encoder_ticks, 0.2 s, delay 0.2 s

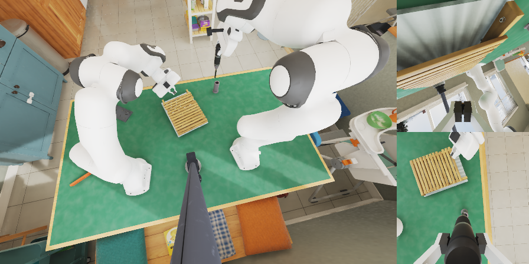R joints -18 -13 21 128 31 65 -97, 546 -261 374, 3 39 -92, 100 -7 0, 36. L joints 36 41 -19 100 57 91 2, 518 31 118, -67 -54 -50, 37 -84 40, 3. Camera -105 -11 887, 35 -7 -93, -21 -98 0
1843,1896,2283,3505,2395,2790,942,36,2459,2515,1837,3183,2702,3084,2066,3

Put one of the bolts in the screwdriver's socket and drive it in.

1884,1911,2296,3455,2370,2872,840,0,2443,2613,1903,3038,2806,3172,2288,5
